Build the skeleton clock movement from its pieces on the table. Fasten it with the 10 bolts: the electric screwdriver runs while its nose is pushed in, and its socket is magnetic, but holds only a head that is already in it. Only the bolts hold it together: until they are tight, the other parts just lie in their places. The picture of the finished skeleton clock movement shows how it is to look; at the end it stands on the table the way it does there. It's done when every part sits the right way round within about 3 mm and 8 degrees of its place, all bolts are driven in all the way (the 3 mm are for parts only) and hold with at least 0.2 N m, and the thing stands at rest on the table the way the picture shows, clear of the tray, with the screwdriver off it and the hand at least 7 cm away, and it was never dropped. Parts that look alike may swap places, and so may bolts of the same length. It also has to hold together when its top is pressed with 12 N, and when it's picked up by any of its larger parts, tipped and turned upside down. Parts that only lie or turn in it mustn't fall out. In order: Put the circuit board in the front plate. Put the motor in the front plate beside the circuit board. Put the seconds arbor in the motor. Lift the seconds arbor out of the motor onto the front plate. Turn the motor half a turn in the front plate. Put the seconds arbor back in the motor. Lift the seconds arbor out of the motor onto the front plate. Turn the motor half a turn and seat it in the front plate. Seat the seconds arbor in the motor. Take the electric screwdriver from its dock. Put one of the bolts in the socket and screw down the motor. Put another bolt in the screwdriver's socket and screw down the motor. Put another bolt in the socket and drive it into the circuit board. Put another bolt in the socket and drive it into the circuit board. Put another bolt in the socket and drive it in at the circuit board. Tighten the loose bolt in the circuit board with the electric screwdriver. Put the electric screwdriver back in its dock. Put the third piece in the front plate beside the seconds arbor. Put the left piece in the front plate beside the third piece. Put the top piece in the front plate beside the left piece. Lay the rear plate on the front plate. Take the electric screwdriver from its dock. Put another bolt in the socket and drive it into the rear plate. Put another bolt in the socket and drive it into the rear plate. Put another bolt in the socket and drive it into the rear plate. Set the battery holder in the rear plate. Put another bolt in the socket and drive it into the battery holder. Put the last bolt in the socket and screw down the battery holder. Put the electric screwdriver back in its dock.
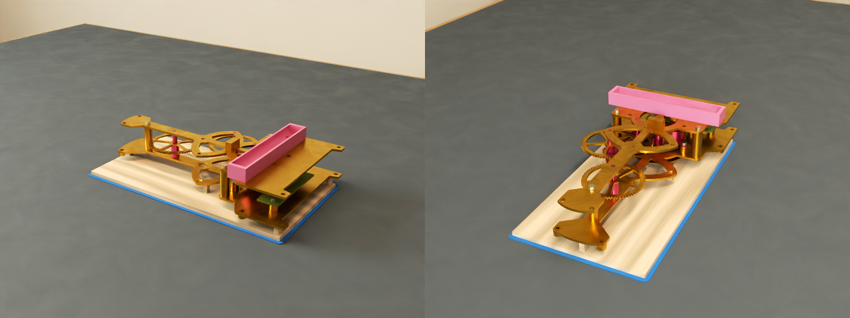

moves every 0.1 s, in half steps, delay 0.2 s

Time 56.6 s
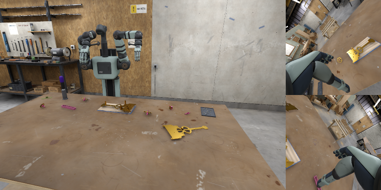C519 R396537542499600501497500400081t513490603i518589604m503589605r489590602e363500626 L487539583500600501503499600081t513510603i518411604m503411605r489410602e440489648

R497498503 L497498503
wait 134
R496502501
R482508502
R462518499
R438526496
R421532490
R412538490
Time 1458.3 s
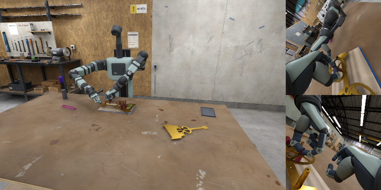C519 R420616523554573458518441421005t515527590i515553592m506537562r491534555e337576607 L433618537492600500597508522000t515469590i516455592m506462554r491465548e500533587

hold
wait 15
Lt500496498
hold
hold
hold
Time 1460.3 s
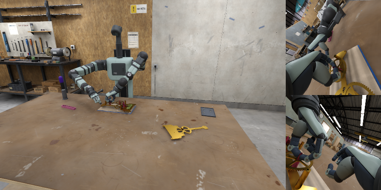C519 R420616523554573458518441421005t515527590i515553592m506537562r491534555e337576607 L433619537492600500597508522000t515469590i516455592m506462554r491465548e500534587

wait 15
L503500503
L504500501501502499500
L504500501500504497500
L503500500500506497500
L503498503500506497500
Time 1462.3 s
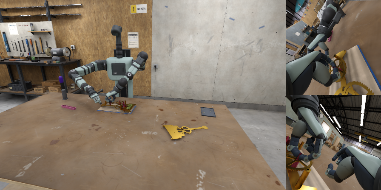C519 R420616523554573458518441421005t515527590i515553592m506537562r491534555e337576607 L434619537493600500597507521000t515469590i516455592m506462554r491465548e499534587

L503498503499506496500
hold
L501498501500502497500
hold
hold
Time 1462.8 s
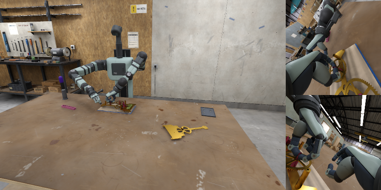C519 R420616523554573458518441421005t515527590i515553592m506537562r491534555e337576607 L434619537496600500599504517000t515469590i516455592m506462554r491465548e498533587

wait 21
L501500504
hold
L500498503
hold
hold
hold
hold
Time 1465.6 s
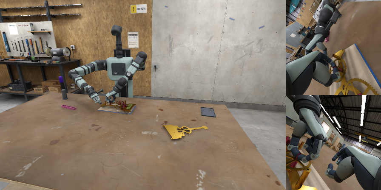C519 R420616523554573458518441421005t515527590i515553592m506537562r491534555e337576607 L434619537497600500599503517000t515469590i516455592m506462554r491465548e498533587

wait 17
L500498503
hold
hold
hold
hold
hold
hold
hold
hold
hold
hold
hold
Lt501496498
hold
hold
hold
hold
hold
hold
hold
hold
hold
hold
hold
hold
hold
hold
hold
L500500503
hold
hold
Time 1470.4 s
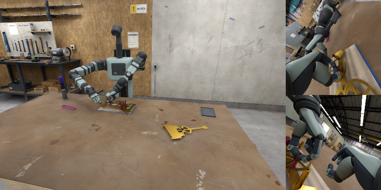C519 R420616523554573458518441421005t515527590i515553592m506537562r491534555e337576607 L434619537497600500599503517000t515469590i516455592m506462554r491465548e498533587

L500500503
hold
L503500503
hold
L501500501
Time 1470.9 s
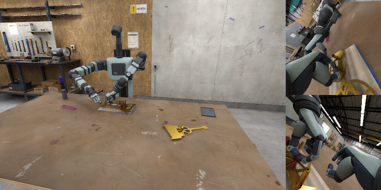C519 R420616523554573458518441421005t515527590i515553592m506537562r491534555e337576607 L434620537497600500599503517000t515469590i516455592m506462554r491465548e498533587

hold
hold
hold
hold
hold
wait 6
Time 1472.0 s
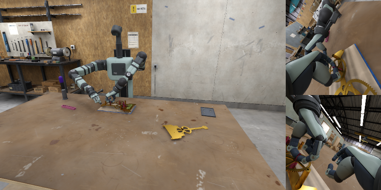C519 R420616523554573458518441421005t515527590i515553592m506537562r491534555e337576607 L434620537497600500599503517000t515469590i516455592m506462554r491465548e498534587

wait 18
Lt500496498
hold
hold
hold
hold
hold
L501498501
L501496501
hold
L501496501
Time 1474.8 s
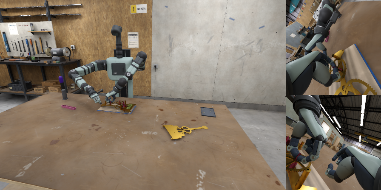C519 R420616523554573458518441421005t515527590i515553592m506537562r491534555e337576607 L434620537497600500599503517000t515469590i516455592m506462554r491465548e498533587

L503496500
hold
L503498500
hold
L500500503
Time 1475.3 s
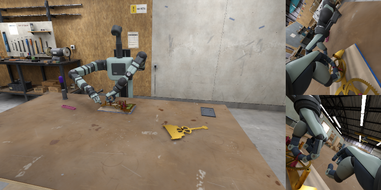C519 R420616523554573458518441421005t515527590i515553592m506537562r491534555e337576607 L434619537497600500599503517000t515469590i516455592m506462554r491465548e498533587

hold
L499502504
L500502503
hold
hold
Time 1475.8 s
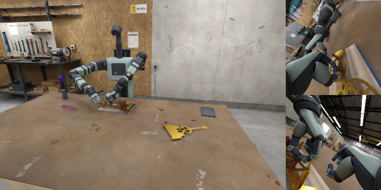C519 R420616523554573458518441421005t515527590i515553592m506537562r491534555e337576607 L434620537497600500599503517000t515469590i516455592m506462554r491465548e498534587

hold
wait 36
L501498501
hold
L501496501
L499496501
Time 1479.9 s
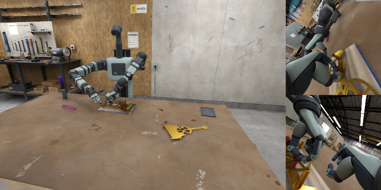C519 R420616523554573458518441421005t515527590i515553592m506537562r491534555e337576607 L434620537497600500599503517000t515469590i516455592m506462554r491465548e498534587

hold
hold
hold
L500500503
hold
L501500501
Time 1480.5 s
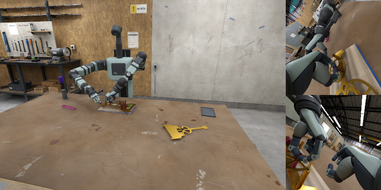C519 R420616523554573458518441421005t515527590i515553592m506537562r491534555e337576607 L434619537497600500599503517000t515469590i516455592m506462554r491465548e497534587

L501502501
hold
Lt501497499
hold
hold
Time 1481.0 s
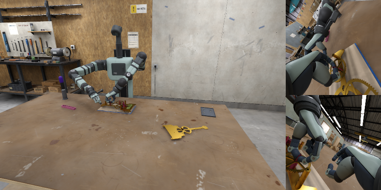C519 R420616523554573458518441421005t515527590i515553592m506537562r491534555e337576607 L434620537497600500599503517000t515469590i516455592m506462554r491465548e497534586

hold
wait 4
Lt501496498
hold
hold
hold
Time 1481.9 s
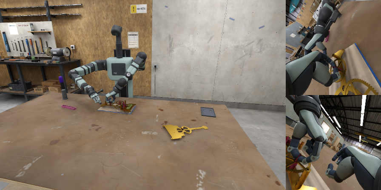C519 R420616523554573458518441421005t515527590i515553592m506537562r491534555e337576607 L434620537497600500599503517000t515469590i516455592m506462554r491465548e497534586

hold
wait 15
Lt500496498
hold
hold
hold
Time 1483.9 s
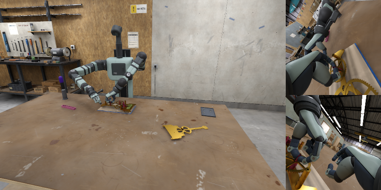C519 R420616523554573458518441421005t515527590i515553592m506537562r491534555e337576607 L434620537497600500599503517000t515469590i516455592m506462554r491465548e497534586

hold
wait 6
L501500504
hold
hold
hold
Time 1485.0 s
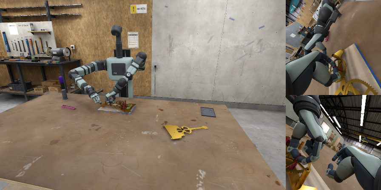C519 R420616523554573458518441421005t515527590i515553592m506537562r491534555e337576607 L434620537497600500599503517000t515469590i516455592m506462554r491465548e497534586

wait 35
Lt500498499i500502499
Lt500499500i500501500
Lt500501500i500499500
hold
Lt500501500i500499500
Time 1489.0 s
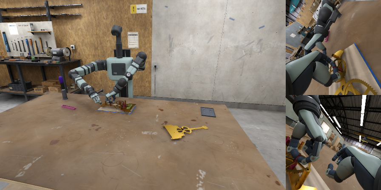C519 R420616523554573458518441421005t515527590i515553592m506537562r491534555e337576607 L434620537497600500599503517000t515471590i516454592m506462554r491465548e497534586

Lt500502500i500499500
Lt500505500i500495500
Li500496500
Lt500502500i499495500m500501503r500501503
Lt500499500m500500505r500501504
Lm500501506r500501505
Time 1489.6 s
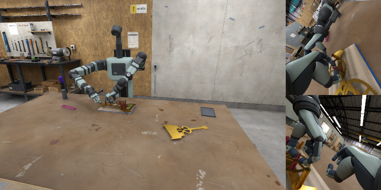C519 R420616523554573458518441421005t515527590i515553592m506537562r491534555e337576607 L434620537497600500599503517006t515475590i515448592m506463556r491465550e497534586

Lr500501504
Lm500500503
hold
Lr500500501
L501496501
L500484503
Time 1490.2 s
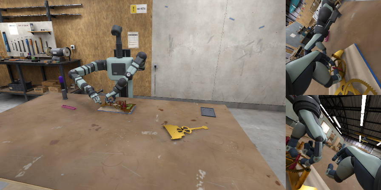C519 R420616523554573458518441421005t515527590i515553592m506537562r491534555e337576607 L434620537497600500599503517006t515473590i515447592m506463562r491466555e497534586

L499470501
L501454501
L504448501
L504454501e511486508
L503468500
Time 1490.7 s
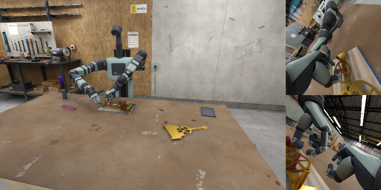C519 R420616523554573458518441421005t515527590i515553592m506537562r491534555e337576607 L434612537497600500599503517006t515473590i515447592m506463562r491466555e498529589

L500484500
L500494500
hold
hold
hold
hold
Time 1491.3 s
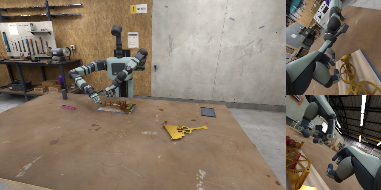C519 R420616523554573458518441421005t515527590i515553592m506537562r491534555e337576607 L434607537497600500599503517006t515473590i515447592m506463562r491466555e500528590

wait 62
R500498503
R485492507503506500500
R468484513507514498500e478494520
R444476524508522497500
R424474533511528497500
R412472534514534497500
R409472534514536497500
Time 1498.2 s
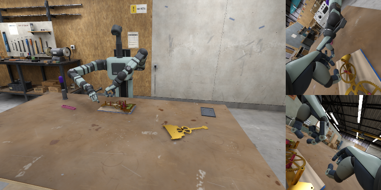C519 R408612527549575455505447416005t515527590i515553592m506537562r491534555e330573615 L434607537497600500599503517006t515473590i515447592m506463562r491466555e499527589

R412472534514536497500
R414470534515536495500e467476549
R412468534517536497500
R409470537517536497500
R407470536516536498500
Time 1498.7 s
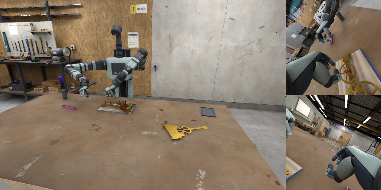C519 R385605536537579452476458412005t515527590i515553592m506537562r491534555e319565630 L434608537497600500599503517006t515473590i515447592m506463562r491466555e500528590

R407472536516536498500
R410472536517538497500
R414472537517538497500
R414470537517536497500
R414468537517536497500
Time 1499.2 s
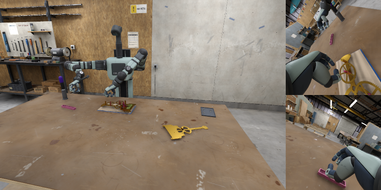C519 R358597547522586454443473422005t515527590i515553592m506537562r491534555e316558639 L434607537497600500599503517006t515473590i515447592m506463562r491466555e500528590

R415468540517538497500
R415470540517536497500e500472511
R423474534514532497500e502462513
R434476525513528498500e504452513
R440480520513526498500e509446511
